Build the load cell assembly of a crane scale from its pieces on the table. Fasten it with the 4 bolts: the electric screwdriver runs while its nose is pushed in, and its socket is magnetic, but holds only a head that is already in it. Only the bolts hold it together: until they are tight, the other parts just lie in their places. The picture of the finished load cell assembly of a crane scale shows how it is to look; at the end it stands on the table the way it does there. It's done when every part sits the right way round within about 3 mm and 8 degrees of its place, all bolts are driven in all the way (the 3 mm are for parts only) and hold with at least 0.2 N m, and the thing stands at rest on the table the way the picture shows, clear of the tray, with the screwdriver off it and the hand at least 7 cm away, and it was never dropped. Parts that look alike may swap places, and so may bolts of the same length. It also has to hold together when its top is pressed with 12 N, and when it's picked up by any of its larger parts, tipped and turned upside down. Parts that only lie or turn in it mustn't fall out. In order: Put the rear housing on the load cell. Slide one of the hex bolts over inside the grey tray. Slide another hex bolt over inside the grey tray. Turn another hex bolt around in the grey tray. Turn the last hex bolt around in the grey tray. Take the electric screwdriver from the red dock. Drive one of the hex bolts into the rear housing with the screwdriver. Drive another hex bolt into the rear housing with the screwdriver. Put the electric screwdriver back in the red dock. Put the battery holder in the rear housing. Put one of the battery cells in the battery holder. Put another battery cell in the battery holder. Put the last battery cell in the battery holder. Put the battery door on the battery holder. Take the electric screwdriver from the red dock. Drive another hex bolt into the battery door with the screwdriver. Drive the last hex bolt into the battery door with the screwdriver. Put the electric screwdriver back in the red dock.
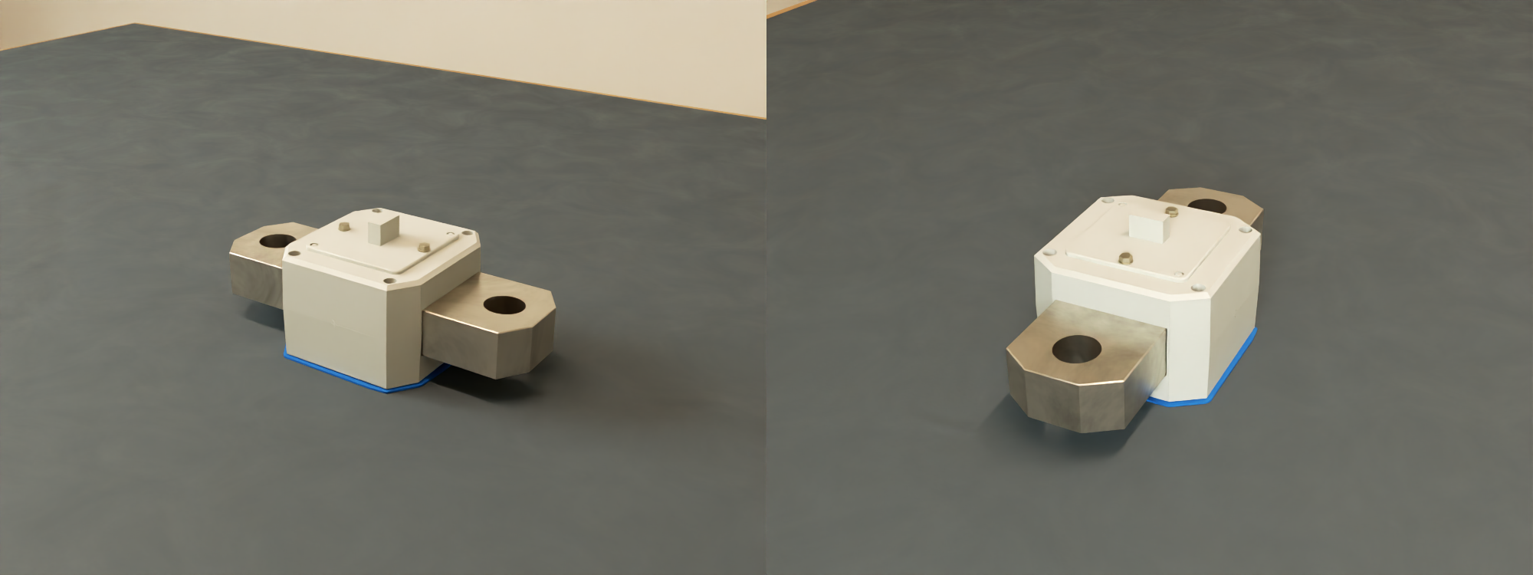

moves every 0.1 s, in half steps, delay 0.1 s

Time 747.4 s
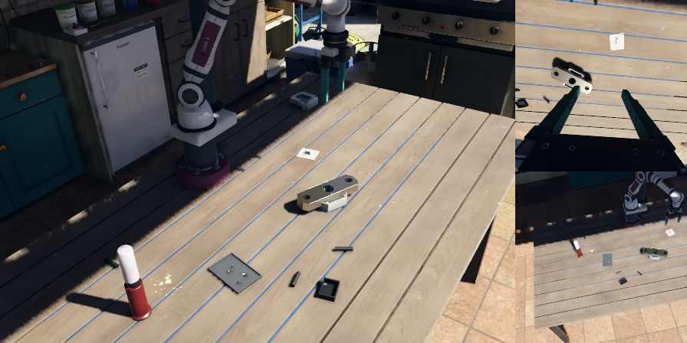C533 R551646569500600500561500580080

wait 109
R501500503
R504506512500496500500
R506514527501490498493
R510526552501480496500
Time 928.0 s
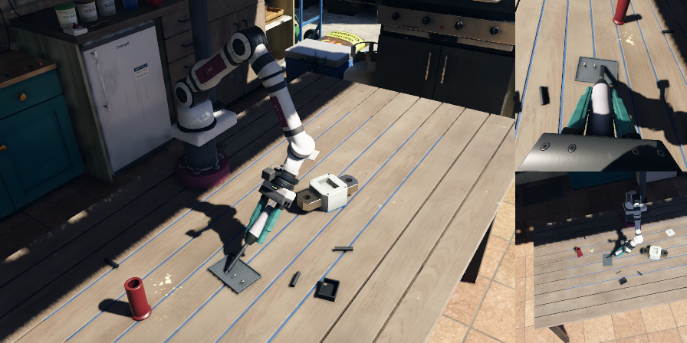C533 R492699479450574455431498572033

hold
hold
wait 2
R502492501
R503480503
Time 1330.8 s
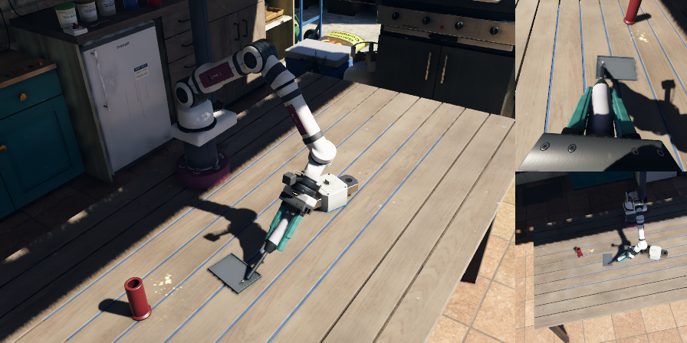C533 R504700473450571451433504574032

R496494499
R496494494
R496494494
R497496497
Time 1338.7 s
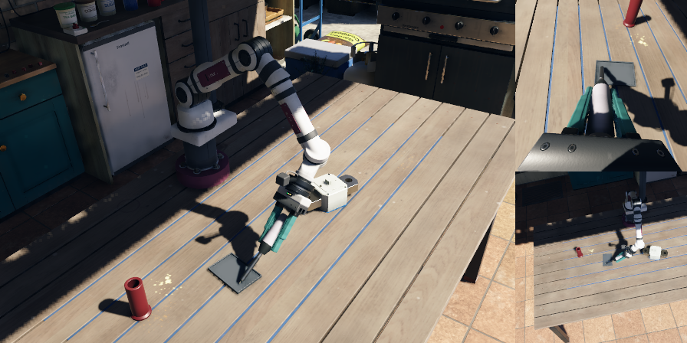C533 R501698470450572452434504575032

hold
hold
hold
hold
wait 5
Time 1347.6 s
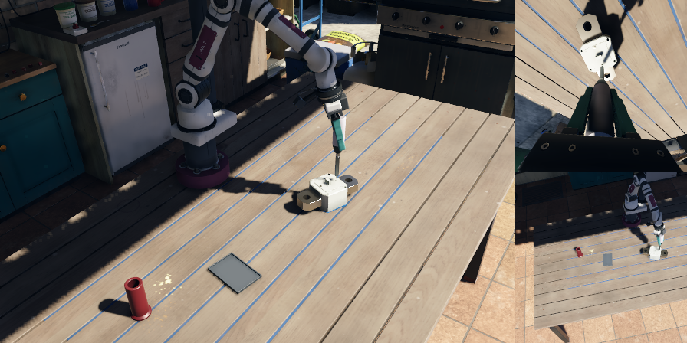C533 R553669537523597501495501600032

hold
hold
hold
hold
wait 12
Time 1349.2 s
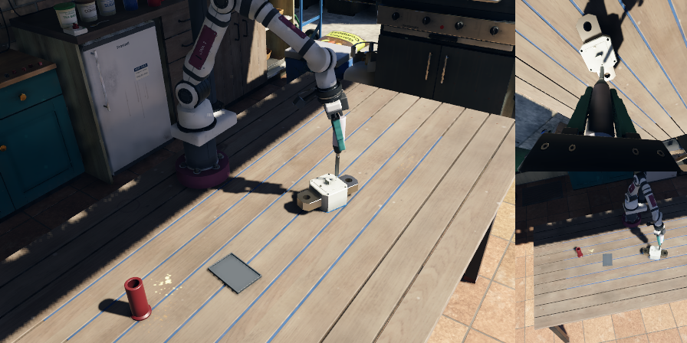C533 R553669537523597501495501600032

hold
hold
hold
hold
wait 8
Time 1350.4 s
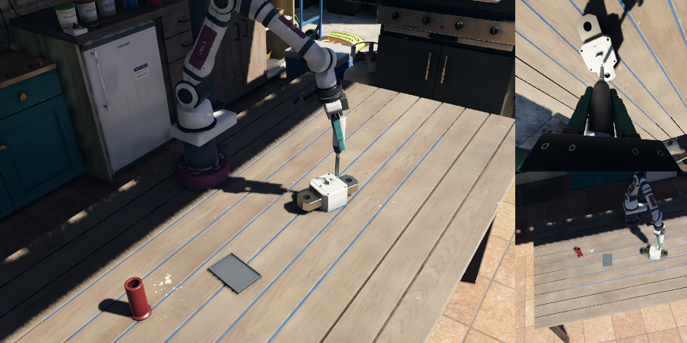C533 R553669537523597501495501600032

hold
hold
hold
hold
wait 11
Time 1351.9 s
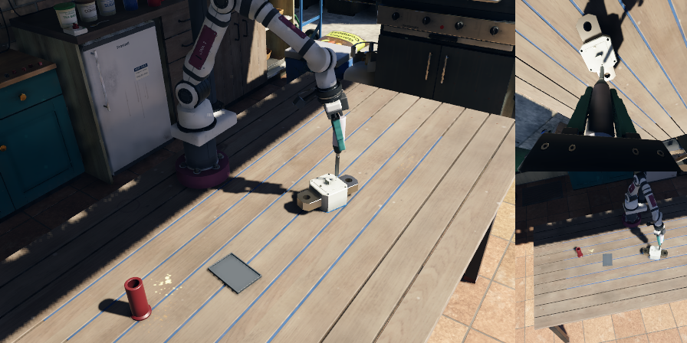C533 R553669537523597501495501600032

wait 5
R498500499
R496502499
R499502497
R499502497
hold
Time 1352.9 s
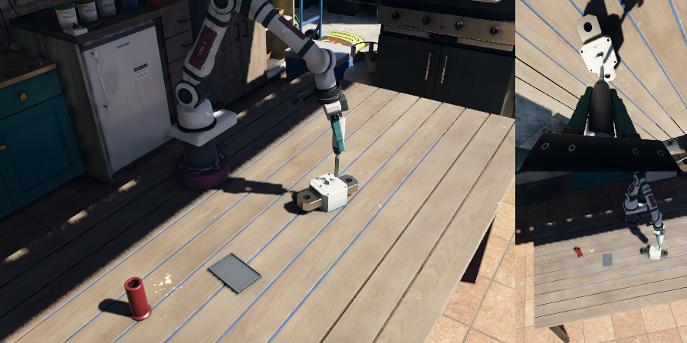C533 R553670537523597501495501600032

hold
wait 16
R501500503
hold
R500502500
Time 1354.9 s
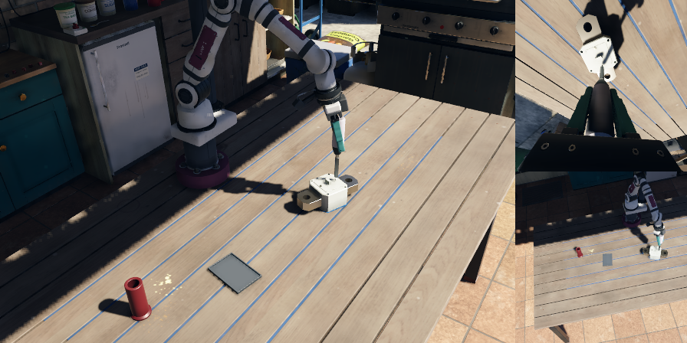C533 R553670537523597501495501600032

R498502499
R498502499
R500502500
R500502500
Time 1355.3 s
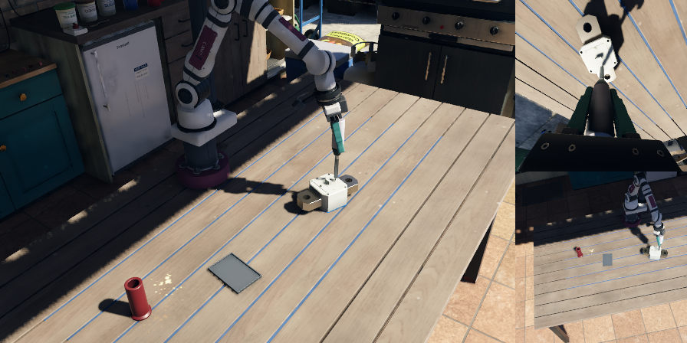C533 R553671537523597501495501600032

R500502500
R500502500
R500502500
hold
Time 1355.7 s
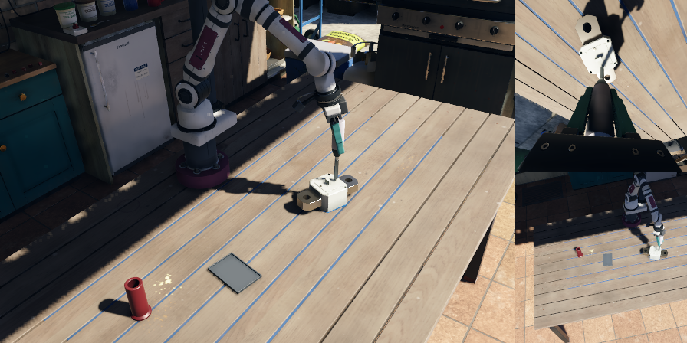C533 R553672537523597501495501600032

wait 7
R500500500
R500504500
R500508500
R500510500
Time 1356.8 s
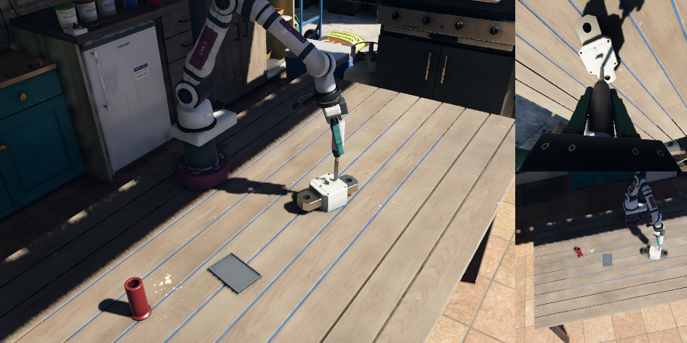C533 R553672537523597501495501600032

R500508500
hold
R500508500
hold
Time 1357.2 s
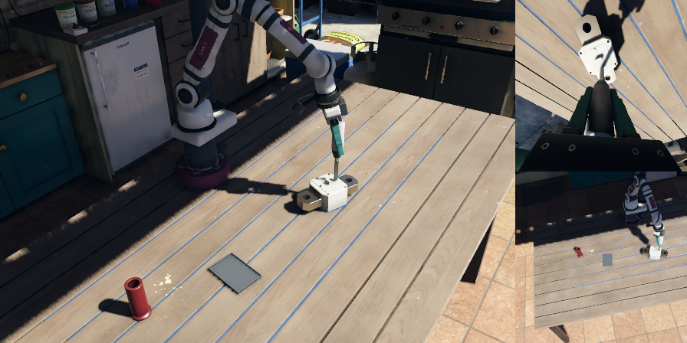C533 R553673537523597501495501600032

hold
hold
R500508500
hold
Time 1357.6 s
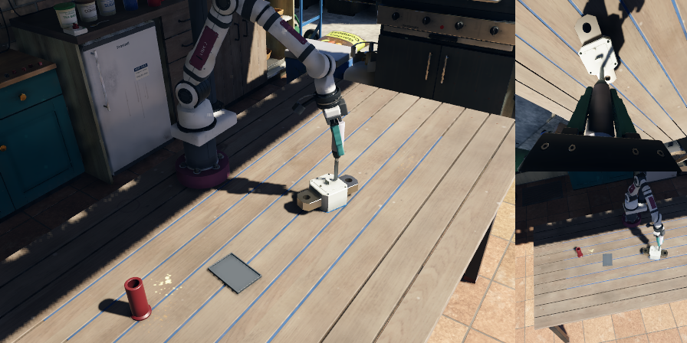C533 R553673537523597501495501600032

R500508500
hold
R500508500
hold
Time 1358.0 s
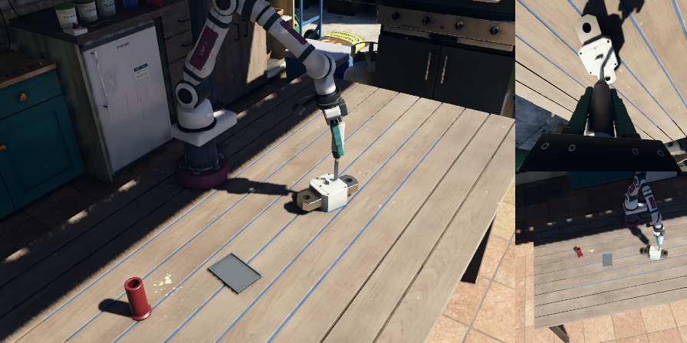C533 R553673537523597501495501600032

R500508500
hold
R500508500
R500510500
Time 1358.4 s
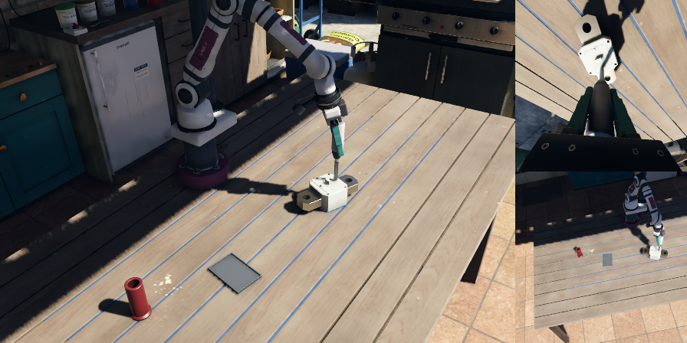C533 R553673537523597501495501600032

hold
R500508500
hold
hold
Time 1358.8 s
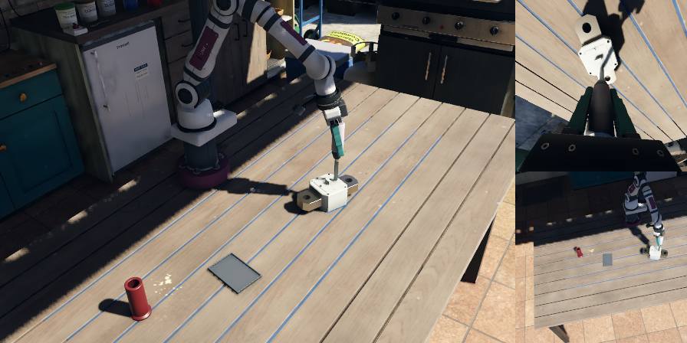C533 R553673537523597501495501600032

hold
hold
R500508500
hold
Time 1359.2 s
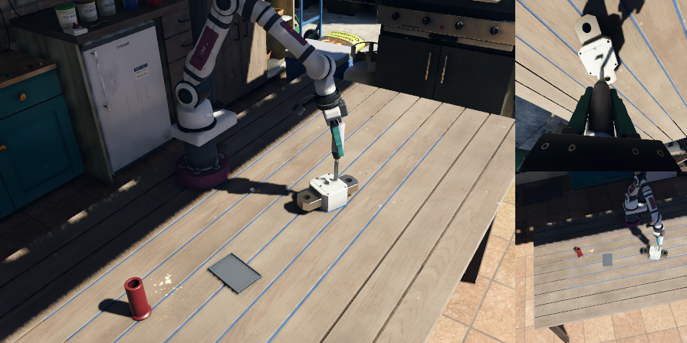C533 R553673537523597501495501600032

R500508500
hold
R500508500
hold
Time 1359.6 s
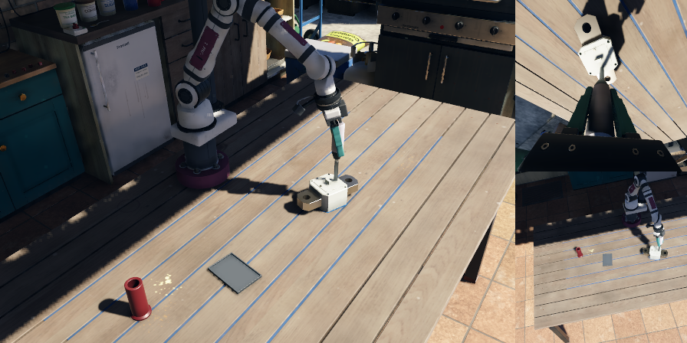C533 R553674537523597501495501600032

R500508500
hold
R500510500
hold
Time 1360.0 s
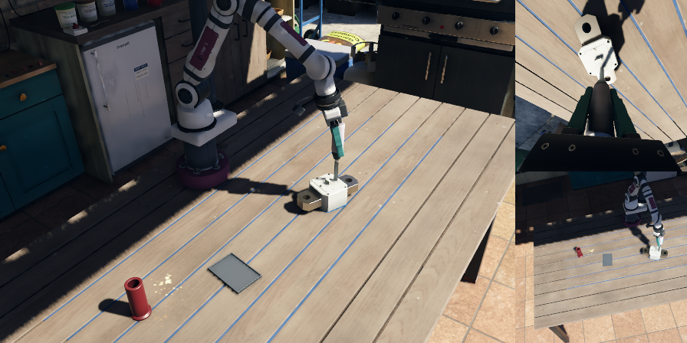C533 R553674537523597501495501600032

R500508500
hold
hold
hold
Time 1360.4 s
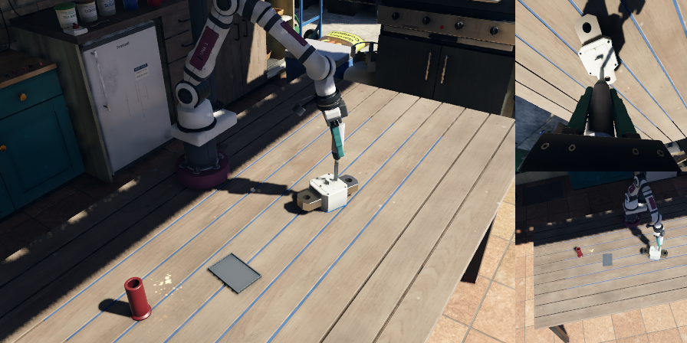C533 R553674537523597501494501600032

hold
R500508500
hold
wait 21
R500500500
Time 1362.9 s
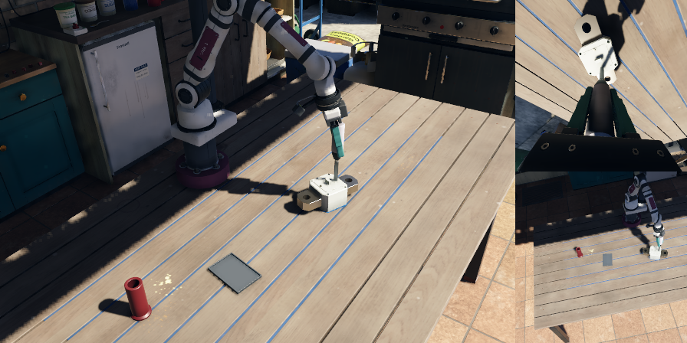C533 R553674537523597501495500600032

R501486498
R490472491500502500500
R474456477500504500500
R456454460500508500500
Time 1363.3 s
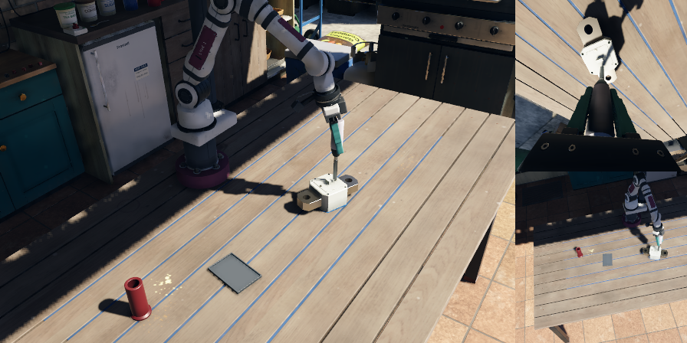C533 R550668534524597501496500600032

R440462446499510502500
R427470440499512502500
R419476439499514502500
R415478438499514502500
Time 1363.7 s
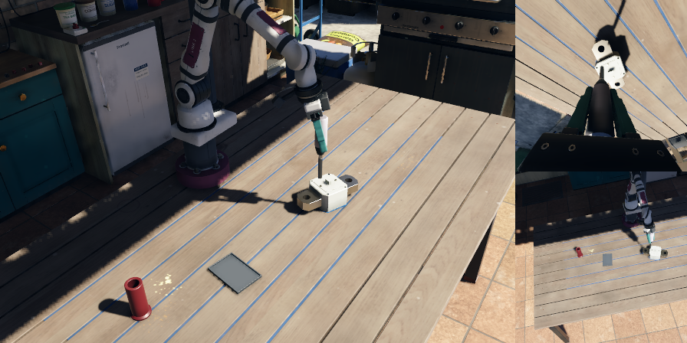C533 R535661522524597499505500600032

R416476436499512502500
R417478433499512504500
R419482433499514504500
R421482434499514502500
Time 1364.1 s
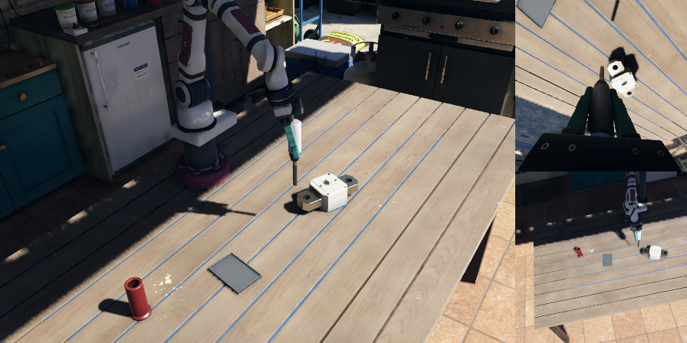C533 R517657508523597497515500599032

R421480434497514501500
R419482433497514503500
R418490435499514504500
R418496435499514502500
